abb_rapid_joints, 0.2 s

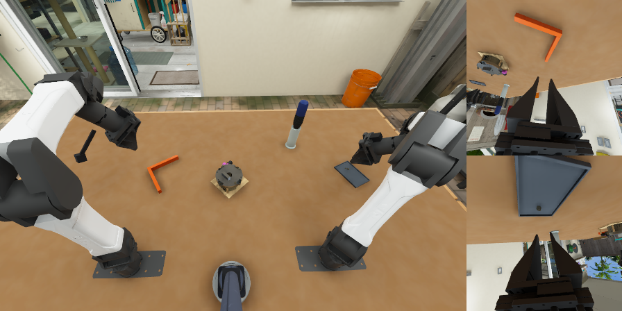R joints -44 25 91 67 45 -94, 387 -493 826, 47 54 -70, -75 66 1, 22. L joints -12 0 91 74 64 -59, 372 322 944, 32 -39 -87, 78 63 1, 21. Camera -82 -2 1403, 66 -2 -75, -3 -100 0
T_ROB_R: MoveAbsJ [-44.4,25.1,90.9,67.4,44.6,-94.4], vmax, fine, tool0;
T_ROB_R: g_MoveTo 21.7;
T_ROB_L: MoveAbsJ [-11.6,0.4,90.5,73.8,63.8,-59.1], vmax, fine, tool0;
T_ROB_L: g_MoveTo 20.6;

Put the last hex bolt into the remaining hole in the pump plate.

T_ROB_R: MoveAbsJ [-45.0,25.7,90.9,67.9,44.4,-96.5], vmax, fine, tool0;
